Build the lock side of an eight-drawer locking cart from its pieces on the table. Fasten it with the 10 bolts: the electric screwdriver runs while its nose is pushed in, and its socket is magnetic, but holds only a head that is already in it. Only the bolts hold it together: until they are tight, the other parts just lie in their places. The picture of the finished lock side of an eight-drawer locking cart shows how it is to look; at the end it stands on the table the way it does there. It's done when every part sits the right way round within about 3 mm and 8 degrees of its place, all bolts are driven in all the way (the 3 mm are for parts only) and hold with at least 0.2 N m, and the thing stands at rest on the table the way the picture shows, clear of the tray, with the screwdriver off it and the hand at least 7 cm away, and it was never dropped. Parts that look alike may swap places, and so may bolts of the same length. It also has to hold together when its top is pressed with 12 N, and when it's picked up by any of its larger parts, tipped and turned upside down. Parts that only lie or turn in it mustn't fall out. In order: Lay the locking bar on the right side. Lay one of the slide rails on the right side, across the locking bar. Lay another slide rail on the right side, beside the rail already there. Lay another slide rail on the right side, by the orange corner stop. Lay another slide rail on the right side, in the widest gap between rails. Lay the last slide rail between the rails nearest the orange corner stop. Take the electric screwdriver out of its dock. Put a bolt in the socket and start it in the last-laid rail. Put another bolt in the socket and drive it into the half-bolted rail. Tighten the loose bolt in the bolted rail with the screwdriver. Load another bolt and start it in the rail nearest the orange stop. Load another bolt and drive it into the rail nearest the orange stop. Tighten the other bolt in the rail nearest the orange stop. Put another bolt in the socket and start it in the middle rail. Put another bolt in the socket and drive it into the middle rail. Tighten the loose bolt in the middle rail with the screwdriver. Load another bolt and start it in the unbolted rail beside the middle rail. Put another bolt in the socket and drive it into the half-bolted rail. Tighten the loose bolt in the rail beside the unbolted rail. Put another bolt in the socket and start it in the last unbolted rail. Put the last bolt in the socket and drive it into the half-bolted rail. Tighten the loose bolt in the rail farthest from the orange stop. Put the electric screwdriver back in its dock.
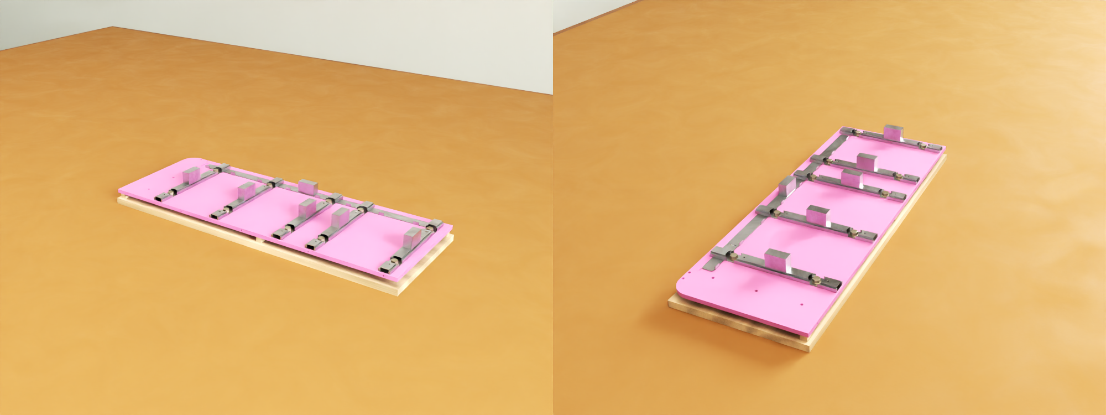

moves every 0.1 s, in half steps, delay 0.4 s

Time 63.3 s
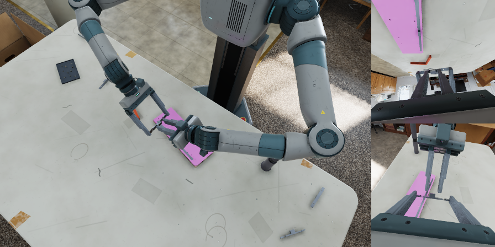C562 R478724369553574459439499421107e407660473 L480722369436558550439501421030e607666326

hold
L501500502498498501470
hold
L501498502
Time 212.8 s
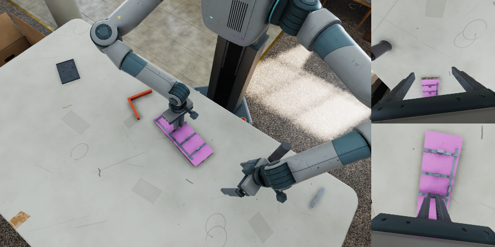C562 R498755383500600500424500436016e432663431 L559734311474594520434498425122e646634331

L636526463489502485500
L645526472489502485500
L652526479489502485500
L661524488488502486500
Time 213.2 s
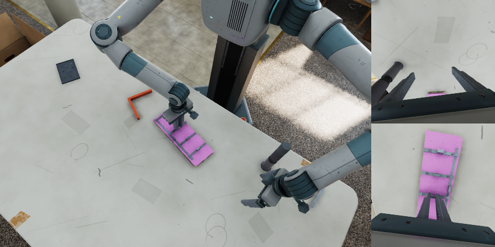C562 R498755383500600500424500436016e432663431 L576738303480597515433497426122e655636336

L666522496488502486500
L674522506487502485500
L676522514489502485500
L666518520489502485500
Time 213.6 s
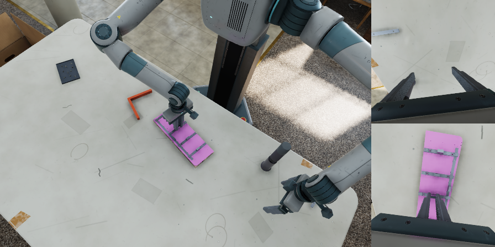C562 R498755383500600500424500436016e432663431 L603743297488599509432498427122e666637343

L647516524491500489500
L611518521492500491500
L576522516496500493500
L540522509
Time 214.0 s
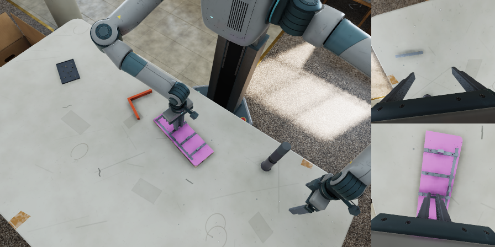C562 R498755383500600500424500436016e432663431 L627746298494600503431499428122e680639356

L517518506
L505510504
hold
hold
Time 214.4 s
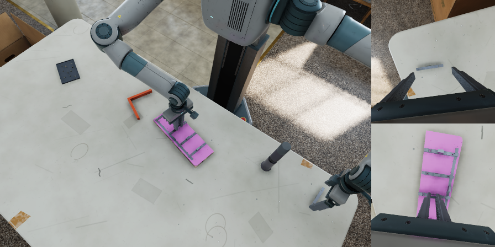C562 R498755383500600500424500436016e432663431 L645750301499600500431499428122e686639363

hold
hold
hold
hold
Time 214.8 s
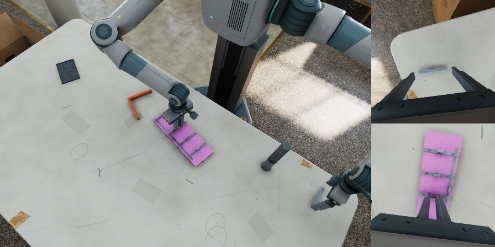C562 R498755383500600500424500436016e432663431 L646752301500600500431500428122e686639362

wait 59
R499500503
hold
R499502503
R499504503
R499504503
R499504503
R501504502
R501504502
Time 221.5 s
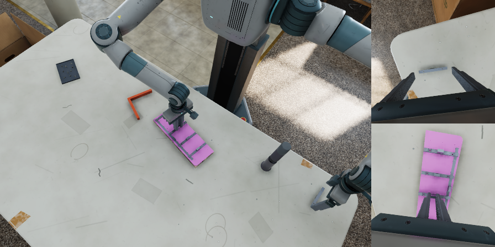C562 R498755383500600500424500436016e432663431 L646752301500600500431500428122e686639362

R501504502
R499504503
R499504503
R498504501
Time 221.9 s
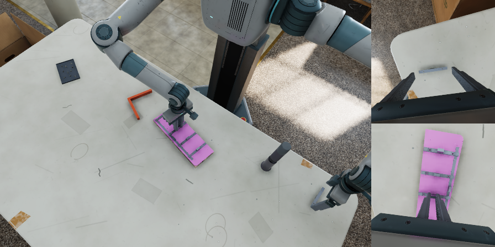C562 R498756383500600500424500436016e433664431 L646752301500600500431500428122e686639362

R498504501
R498506501
hold
hold
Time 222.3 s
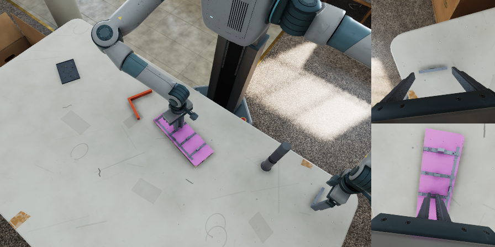C562 R498757383500600500424500436016e433664431 L646752301500600500431500428122e686639362

R499504503
R499502503
hold
hold
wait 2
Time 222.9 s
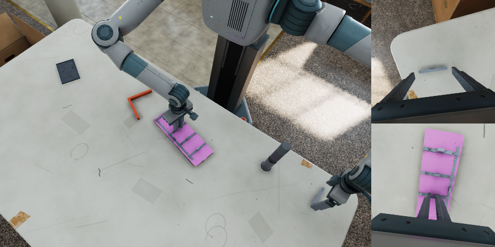C562 R498757383500600500424500435016e433664431 L646752301500600500431500428122e686639362

hold
hold
Re503556521
hold
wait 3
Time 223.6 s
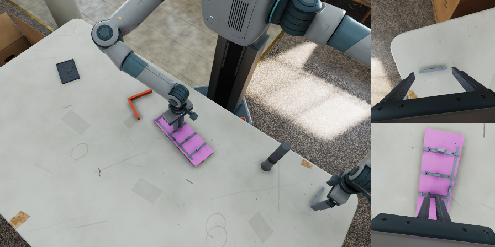C562 R498757383500600500424500435016e433666432 L646752301500600500431500428122e686639362

hold
hold
hold
hold
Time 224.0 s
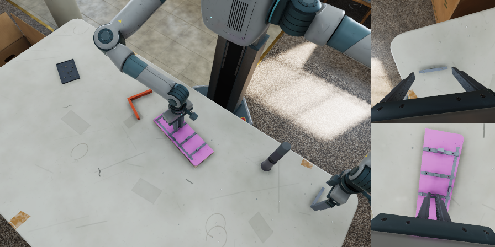C562 R498757382500600500424500436016e433671434 L646752301500600500431500428122e686640363

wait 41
L499498503
R499498503 L499502503
R500496504 L499506503
L499514503
R501496502 L499520503
L501526502
R500498500 L501528502
L502530503500498500500
